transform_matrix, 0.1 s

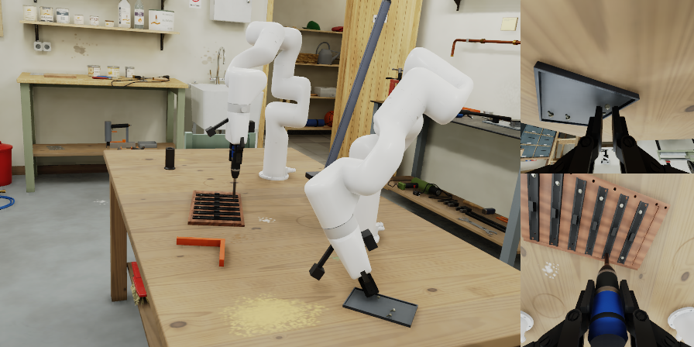R 343 -24 174, 0 -1 -100, 0 -100 1, 31. L 239 648 35, -48 16 -86, -32 -95 0, 12. Camera 873 1490 560, -37 -89 -27, -93 36 7
right matrix: 1.000 -0.002 0.003 0.343 -0.002 -1.000 -0.009 -0.024 0.003 0.009 -1.000 0.174; gripper: 0.031
left matrix: 0.819 -0.321 -0.476 0.239 -0.279 -0.947 0.160 0.648 -0.502 0.002 -0.865 0.035; gripper: 0.012

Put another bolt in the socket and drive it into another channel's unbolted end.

right matrix: 1.000 0.001 0.004 0.343 0.001 -1.000 -0.007 -0.024 0.004 0.007 -1.000 0.173; gripper: 0.000
left matrix: 0.819 -0.321 -0.475 0.239 -0.278 -0.947 0.161 0.648 -0.502 0.001 -0.865 0.032
